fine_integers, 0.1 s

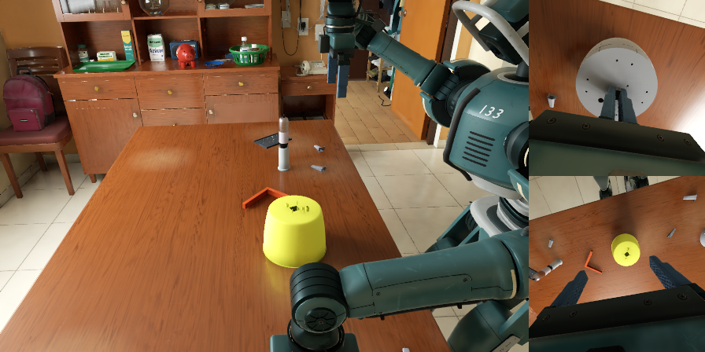R 403 -111 455, 0 0 -100, 0 100 0, 110. L 533 477 169, 0 0 -100, 100 -2 0, 7. Base. Camera 595 804 716, -1 -88 -48, -100 3 -3
40338,-11052,45528,63,-31406,22,11000,53338,47735,16892,22466,21937,-21,717,0,0,0

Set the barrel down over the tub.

40350,-13528,42928,61,-31394,5,11000,52925,47733,21192,22460,21944,-10,0,-29,-24,0
